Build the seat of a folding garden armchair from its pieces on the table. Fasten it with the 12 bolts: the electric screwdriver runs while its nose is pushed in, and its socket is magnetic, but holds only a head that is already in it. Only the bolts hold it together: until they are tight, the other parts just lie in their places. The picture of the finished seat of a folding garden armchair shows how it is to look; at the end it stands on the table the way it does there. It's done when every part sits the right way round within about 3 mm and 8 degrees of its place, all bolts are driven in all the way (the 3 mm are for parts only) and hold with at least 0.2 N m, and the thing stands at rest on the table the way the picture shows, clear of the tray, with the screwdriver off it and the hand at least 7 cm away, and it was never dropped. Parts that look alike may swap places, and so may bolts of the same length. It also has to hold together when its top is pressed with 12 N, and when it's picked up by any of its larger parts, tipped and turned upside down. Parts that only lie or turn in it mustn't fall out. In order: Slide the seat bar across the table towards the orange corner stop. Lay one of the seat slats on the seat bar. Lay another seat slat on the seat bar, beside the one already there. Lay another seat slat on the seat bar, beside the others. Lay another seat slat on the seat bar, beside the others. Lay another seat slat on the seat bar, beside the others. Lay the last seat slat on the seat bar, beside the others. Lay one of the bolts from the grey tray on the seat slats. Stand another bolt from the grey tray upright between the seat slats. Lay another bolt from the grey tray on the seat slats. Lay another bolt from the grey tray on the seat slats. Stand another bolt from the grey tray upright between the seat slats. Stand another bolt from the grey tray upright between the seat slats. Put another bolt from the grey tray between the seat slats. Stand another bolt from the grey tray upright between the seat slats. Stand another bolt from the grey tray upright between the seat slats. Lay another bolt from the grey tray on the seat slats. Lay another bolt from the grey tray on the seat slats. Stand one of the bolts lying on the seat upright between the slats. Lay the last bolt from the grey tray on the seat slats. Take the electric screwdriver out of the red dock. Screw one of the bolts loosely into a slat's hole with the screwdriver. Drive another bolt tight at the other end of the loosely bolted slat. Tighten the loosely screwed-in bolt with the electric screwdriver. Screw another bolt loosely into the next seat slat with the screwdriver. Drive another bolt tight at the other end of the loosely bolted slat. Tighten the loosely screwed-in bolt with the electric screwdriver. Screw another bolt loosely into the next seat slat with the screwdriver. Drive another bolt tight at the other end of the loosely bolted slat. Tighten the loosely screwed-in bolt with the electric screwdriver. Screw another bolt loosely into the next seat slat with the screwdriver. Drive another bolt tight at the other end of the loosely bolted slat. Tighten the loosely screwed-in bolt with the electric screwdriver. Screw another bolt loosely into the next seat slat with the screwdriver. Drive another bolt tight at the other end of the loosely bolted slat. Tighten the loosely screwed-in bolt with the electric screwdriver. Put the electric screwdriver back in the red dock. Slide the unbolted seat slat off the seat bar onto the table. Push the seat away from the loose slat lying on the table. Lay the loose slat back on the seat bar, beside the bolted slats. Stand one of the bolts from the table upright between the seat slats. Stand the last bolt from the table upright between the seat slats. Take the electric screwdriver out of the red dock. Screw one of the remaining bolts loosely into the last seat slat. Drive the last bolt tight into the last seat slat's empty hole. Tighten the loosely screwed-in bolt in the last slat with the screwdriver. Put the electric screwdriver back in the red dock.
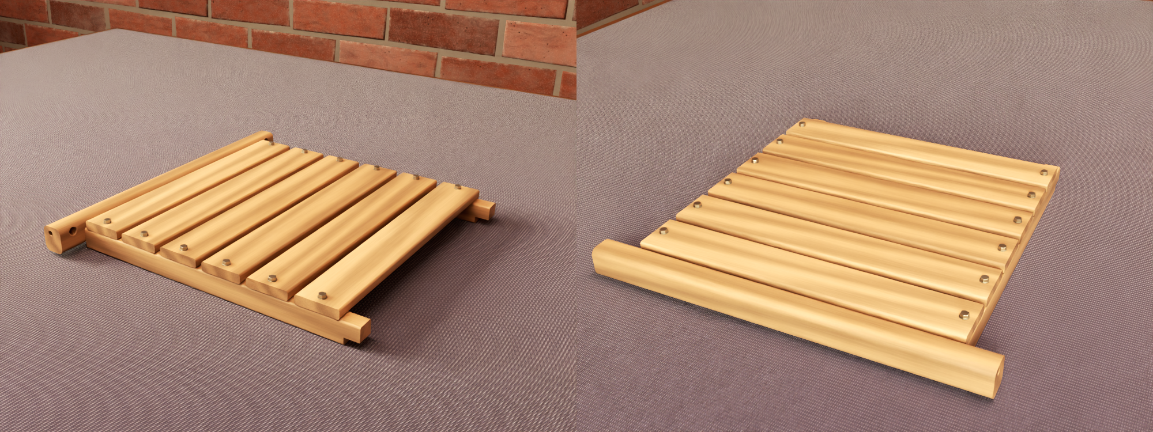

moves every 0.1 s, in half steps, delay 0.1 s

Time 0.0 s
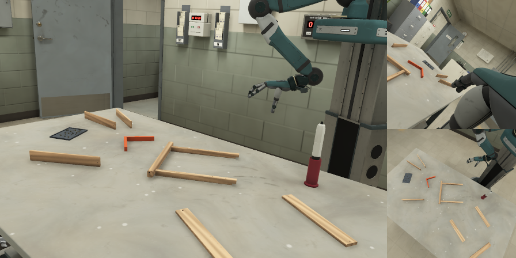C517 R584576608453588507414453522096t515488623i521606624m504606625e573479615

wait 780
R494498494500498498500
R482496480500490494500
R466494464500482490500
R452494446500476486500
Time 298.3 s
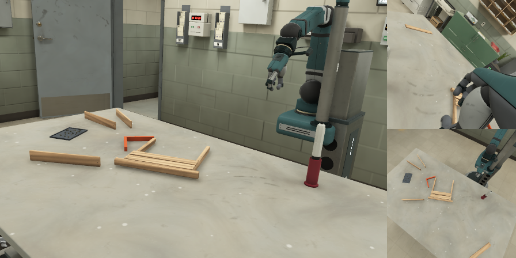C517 R587554554500600500437500422027t516518607i516576607m506544574e659482643

R502500496 B457501484
R504500496500498500500 B464501487
R506500494500498500500 B471501490
R506498492500498500500 B478500493
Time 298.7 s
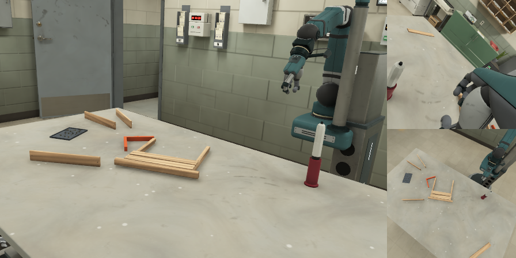C517 R596554546500600500435500424027t516518607i516576607m506544574e669482635

R508500490500496500500 B487500497
R508500492 B494500498
R506500496 B495500499
B489500499
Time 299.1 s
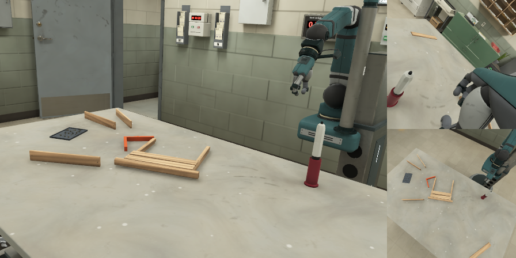C517 R601554540500600500436500424027t516518607i516576607m506544574e673482630

R508500494500498500500 B480500501
R506500494 B471500502
R504500494 B463500504
R504500496 B456500504
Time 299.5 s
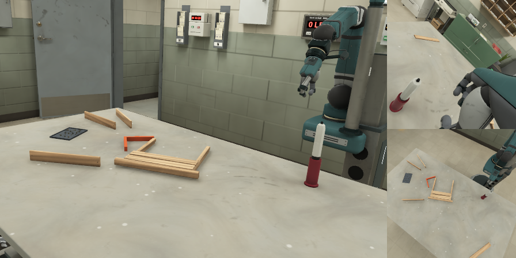C517 R608553535500600500436500423027t516518607i516576607m506544574e679482625

R504500496 B449500505
R504500498500498500500 B443500505
B437500506
B433500506
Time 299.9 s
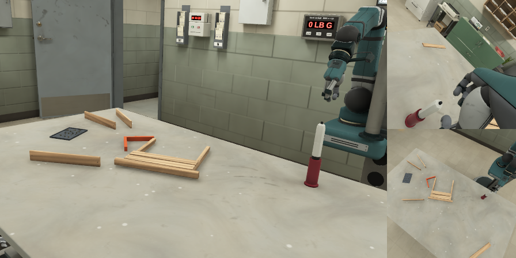C517 R624554519500600500437500422027t516518607i516576607m506544574e693482611

B430500506
B427500506
R500500500 B426500506
B425500506
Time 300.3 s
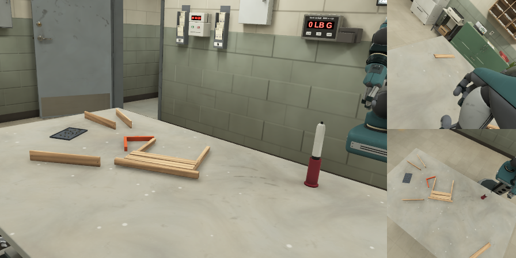C517 R649554495500600500439500421027t516518607i516576607m506544574e720482586

B426499506
B427499506
B429500504
R498498502500500500500 B433500503
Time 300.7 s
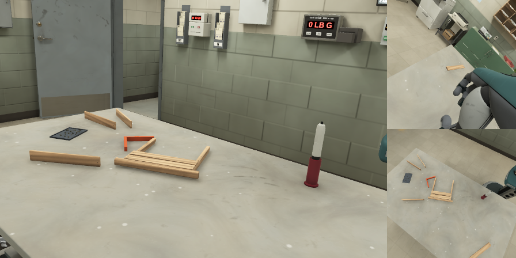C517 R671554476500600500440500420027t516518607i516576607m506544574e737482570

B437500505
R500500500 B442500505
R500500500 B448500504
B455500504
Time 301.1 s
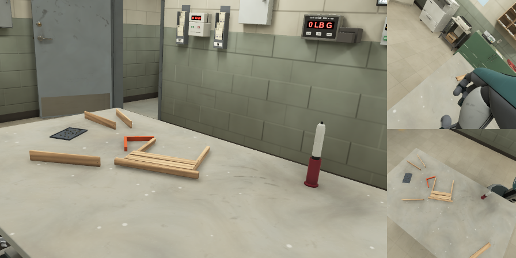C517 R694553456500600500441500419027t516518607i516576607m506544574e761482549

B462500504
R498500504 B470500503
B478500502
R496500504 B487500500
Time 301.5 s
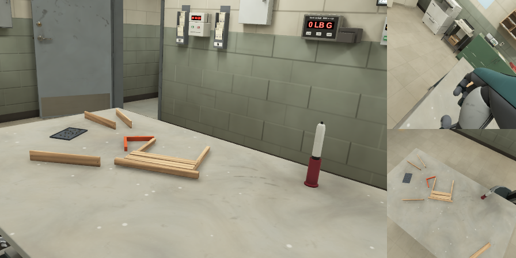C517 R705553446500600500442500419027t516518607i516576607m506544574e769482542

R496500504500502500500
hold
R496500504
hold
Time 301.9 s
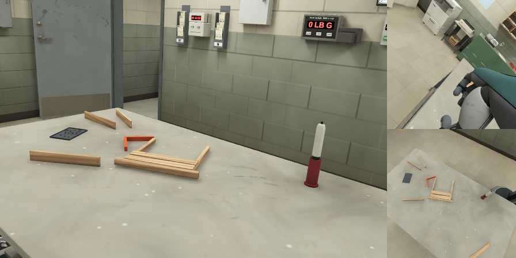C517 R707554445500600500442500419027t516518607i516576607m506544574e772482540

hold
hold
hold
R502500498
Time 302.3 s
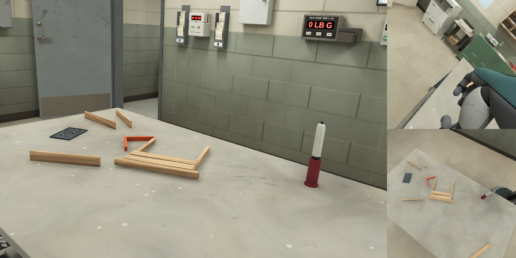C517 R707554445500600500441500419027t516518607i516576607m506544574e772482540

hold
hold
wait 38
R498500502 B498500497
R496500504500502500500 B495500491
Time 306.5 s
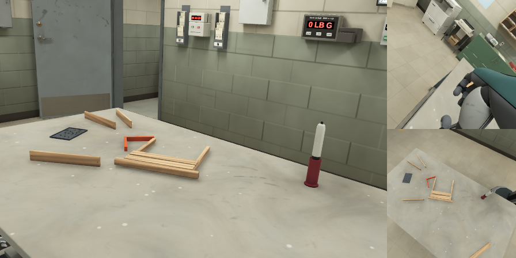C517 R707554445500600500441500419027t516518607i516576607m506544574e772482540

R490500510500504500500 B491500484
R486500514500506500500 B487500477
R484500518500506500500 B482500470
R482500520500506500500 B478501463
